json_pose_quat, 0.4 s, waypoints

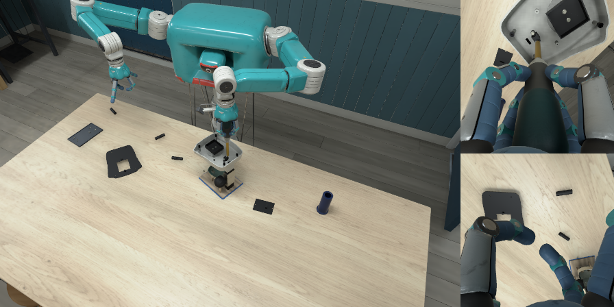R 327 -330 300, 0 0 -100, 0 100 0, 12, tips 0 -12 111, 96 0 109, 0 13 112, -95 0 109. L 471 176 324, -1 1 -100, -34 -94 -1, 22, tips 0 20 122, 17 0 123, 0 -16 123, -18 0 123. Base. Camera 1230 432 1079, -64 -21 -74, -30 96 -1
{"right": {"position": [0.327, -0.330, 0.300], "rotation": [0.000, 0.000, -1.000, 0.000], "gripper": 0.012, "thumb": [0.000, -0.012, 0.111], "index": [0.096, 0.000, 0.109], "middle": [0.000, 0.013, 0.112], "ring": [-0.095, 0.000, 0.109]}, "left": {"position": [0.471, 0.176, 0.324], "rotation": [0.005, -0.985, 0.174, 0.008], "gripper": 0.022, "thumb": [0.000, 0.020, 0.122], "index": [0.017, 0.000, 0.123], "middle": [0.000, -0.016, 0.123], "ring": [-0.018, 0.000, 0.123]}, "base": [0.000, 0.000, 0.000]}

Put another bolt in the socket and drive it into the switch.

{"right": {"ring": [-0.096, 0.000, 0.109]}, "left": {"position": [0.471, 0.177, 0.322], "gripper": 0.008, "thumb": [0.002, -0.003, 0.108], "index": [-0.014, 0.003, 0.101], "middle": [0.008, 0.016, 0.099], "ring": [0.010, 0.003, 0.105]}}
